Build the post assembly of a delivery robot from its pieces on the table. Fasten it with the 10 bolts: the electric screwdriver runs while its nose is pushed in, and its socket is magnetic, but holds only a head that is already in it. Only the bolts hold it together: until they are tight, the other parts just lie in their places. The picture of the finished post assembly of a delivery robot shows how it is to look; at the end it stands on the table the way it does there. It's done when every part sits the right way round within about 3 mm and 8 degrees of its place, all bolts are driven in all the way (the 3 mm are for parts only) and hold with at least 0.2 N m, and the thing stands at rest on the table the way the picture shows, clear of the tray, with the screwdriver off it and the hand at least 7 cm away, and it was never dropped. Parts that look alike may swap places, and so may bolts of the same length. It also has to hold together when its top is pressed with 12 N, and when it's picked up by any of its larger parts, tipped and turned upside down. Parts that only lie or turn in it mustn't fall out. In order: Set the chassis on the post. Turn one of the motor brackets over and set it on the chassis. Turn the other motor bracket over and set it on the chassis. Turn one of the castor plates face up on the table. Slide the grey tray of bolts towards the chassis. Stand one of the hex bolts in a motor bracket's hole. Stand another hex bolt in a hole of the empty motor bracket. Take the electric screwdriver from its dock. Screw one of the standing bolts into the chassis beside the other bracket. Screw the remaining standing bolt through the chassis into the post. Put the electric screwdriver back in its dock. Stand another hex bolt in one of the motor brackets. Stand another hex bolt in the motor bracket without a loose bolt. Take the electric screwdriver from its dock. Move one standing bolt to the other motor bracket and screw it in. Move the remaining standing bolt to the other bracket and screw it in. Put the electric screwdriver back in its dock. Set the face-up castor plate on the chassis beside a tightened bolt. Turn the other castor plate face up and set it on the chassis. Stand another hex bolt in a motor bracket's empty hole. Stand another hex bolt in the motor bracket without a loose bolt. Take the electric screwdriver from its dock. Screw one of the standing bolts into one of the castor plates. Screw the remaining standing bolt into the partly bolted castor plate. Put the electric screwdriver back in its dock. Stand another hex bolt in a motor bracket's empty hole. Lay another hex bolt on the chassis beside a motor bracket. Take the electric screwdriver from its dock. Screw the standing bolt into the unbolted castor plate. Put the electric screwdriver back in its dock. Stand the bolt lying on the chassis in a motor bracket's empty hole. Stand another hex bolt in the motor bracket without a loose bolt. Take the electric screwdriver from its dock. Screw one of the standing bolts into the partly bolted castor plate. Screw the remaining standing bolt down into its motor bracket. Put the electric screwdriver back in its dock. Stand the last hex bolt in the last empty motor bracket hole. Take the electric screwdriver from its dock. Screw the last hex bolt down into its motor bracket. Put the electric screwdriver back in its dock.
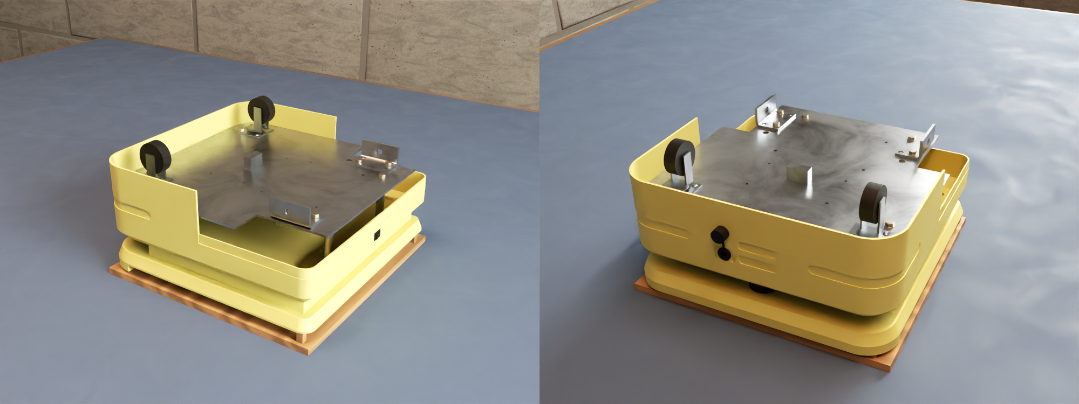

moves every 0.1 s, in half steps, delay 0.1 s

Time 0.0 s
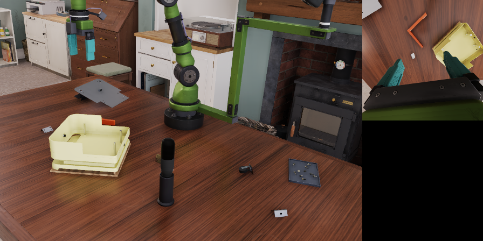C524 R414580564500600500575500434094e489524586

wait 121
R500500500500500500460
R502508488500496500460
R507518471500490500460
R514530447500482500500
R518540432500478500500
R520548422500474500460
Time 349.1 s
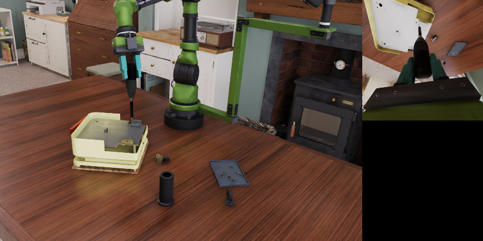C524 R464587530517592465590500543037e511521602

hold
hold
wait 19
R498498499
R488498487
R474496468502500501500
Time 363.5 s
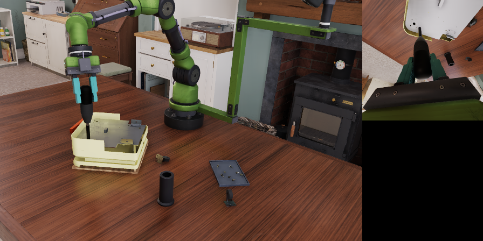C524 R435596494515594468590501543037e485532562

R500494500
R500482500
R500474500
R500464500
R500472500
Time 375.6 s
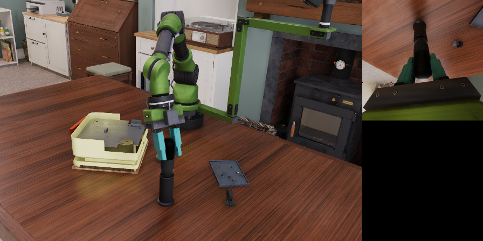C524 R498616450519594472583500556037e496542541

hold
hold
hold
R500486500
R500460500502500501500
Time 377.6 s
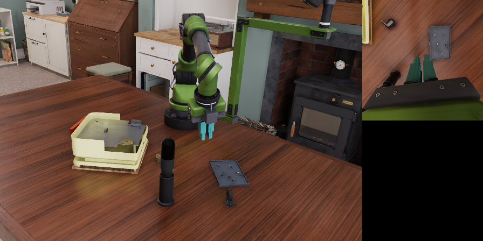C524 R525616482506594534596486522011e512543539

R528562539532514512500
R527564534531512514500
R523566530533512515500
R518564526531512514500
R514558520525510514500
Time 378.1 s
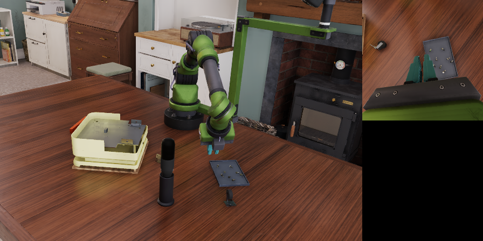C524 R531633491501580560600493507011e518555529

R509546514520508510500
R505534508514506508500
R502520505509502505500
hold
hold
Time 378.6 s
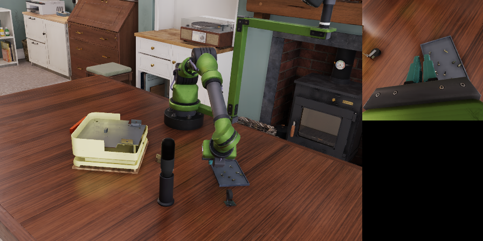C524 R533642494498571570600501502011e522567523

hold
hold
Re486500497
hold
hold
hold
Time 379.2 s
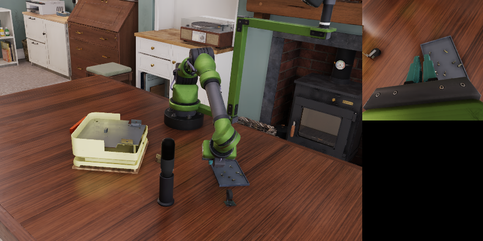C524 R533642494498571570600501502011e520567522

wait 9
R504500500
R519502496
R536504495499502497500
R545512496
R542518497
R526524504
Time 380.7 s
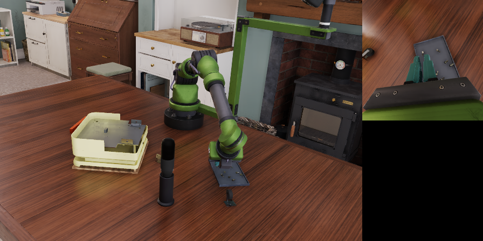C524 R539643493500572570600500501011e523569522

R510522508
hold
R500504500
hold
hold
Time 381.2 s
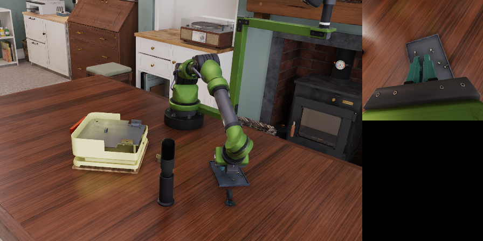C524 R543647494500571570600500501011e524571521

hold
R500502500
R500506500
R499508502
R500506500
R500504500
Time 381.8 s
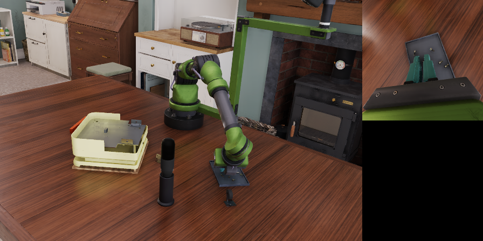C524 R543649494500572570600500501011e524572521

R500506500
R500506500
R500506500
R500506500
R500500500
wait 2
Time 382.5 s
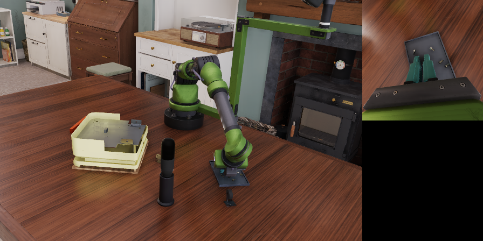C524 R543649494500571570600500501011e524573521

hold
hold
R500500500500500500489
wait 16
R498492499
R494472500496500500500
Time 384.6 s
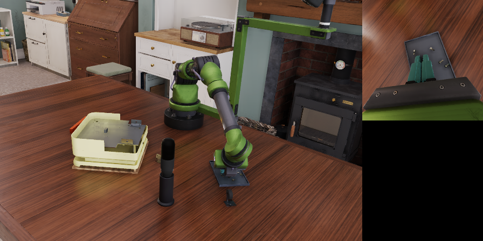C524 R543650494500571570600500501006e524573521

R478452502489502502500
R447446503480504503500
R418448507473504503500
R405454508471506504500
R402462509470506506500
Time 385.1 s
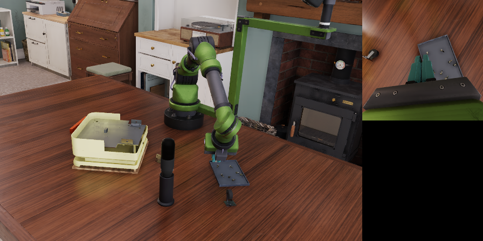C524 R533639495500580559600501499006e518556528

R398466510471506504500
R398468510471506504500
R396470509471506504500
R396472509469504503500
R396474509470506501500
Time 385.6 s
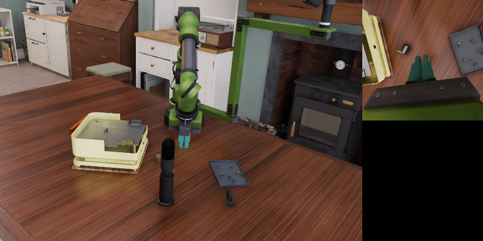C524 R506630498500594535600503492006e508537545

R396474509470506501500
R394476508469506503500
R398480508471506502500
R407490507474506501500
R424502507478504500500
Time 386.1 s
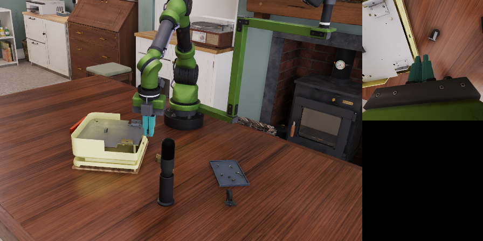C524 R478623500500600507599501486006e501529561

R458518503487502501500
R487526501
R500518500
R500506500
hold
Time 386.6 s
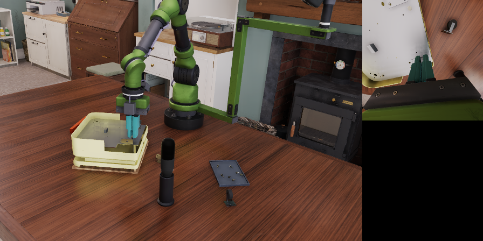C524 R468627501500600497599500484006e497528562

hold
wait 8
R500502500
R501504503
R500508504
R499508502
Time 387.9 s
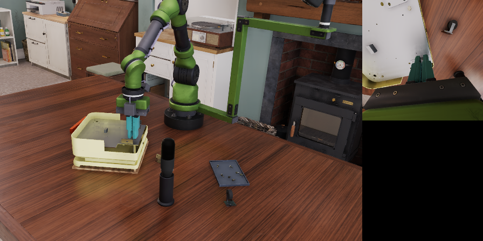C524 R468627501500600497599500484006e497529562

R499508502
R499508502
R499508502
R499508502
R501506503
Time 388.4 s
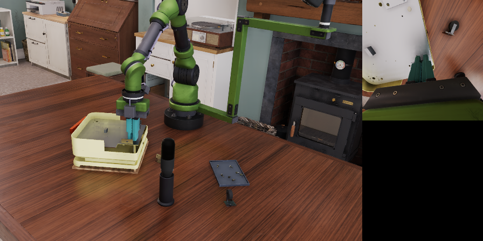C524 R468630502500600497599500484006e497529562

R501504503
R500504500
R500504500
R499504502500502500500
R500500500500500500500
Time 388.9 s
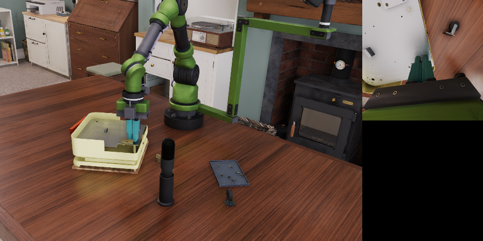C524 R468630502499600497599500484006e497529561

hold
hold
hold
hold
hold
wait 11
